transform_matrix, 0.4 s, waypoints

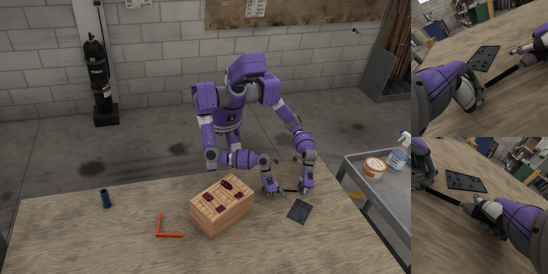R 493 107 -8, 0 9 -100, 100 0 0, 0, tips 65 96 78, 21 30 74, 6 27 62, -11 24 60. L 509 277 -4, 0 -27 -96, -100 9 -2, 0, tips 18 -38 106, 19 -56 107, 6 -44 65, -11 -41 59. Base. Camera 1487 -604 1386, -73 22 -64, 27 96 3
right matrix: -0.002 1.000 0.001 0.493 0.996 0.002 0.091 0.107 0.091 0.001 -0.996 -0.008; gripper: 0.000; thumb: 0.065 0.096 0.078; index: 0.021 0.030 0.074; middle: 0.006 0.027 0.062; ring: -0.011 0.024 0.060
left matrix: -0.089 -0.996 0.000 0.509 -0.959 0.086 -0.270 0.277 0.269 -0.024 -0.963 -0.004; gripper: 0.000; thumb: 0.018 -0.038 0.106; index: 0.019 -0.056 0.107; middle: 0.006 -0.044 0.065; ring: -0.011 -0.041 0.059
base: 0.000 0.000 0.000

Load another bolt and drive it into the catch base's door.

right matrix: 0.001 1.000 0.006 0.493 0.996 -0.002 0.092 0.107 0.092 0.006 -0.996 -0.011; thumb: 0.065 0.095 0.080; index: 0.021 0.030 0.070; middle: 0.005 0.029 0.060; ring: -0.011 0.026 0.056
left matrix: -0.092 -0.996 -0.003 0.509 -0.959 0.089 -0.270 0.277 0.269 -0.022 -0.963 -0.007; thumb: 0.018 -0.037 0.107; index: 0.019 -0.055 0.107; middle: 0.006 -0.044 0.066
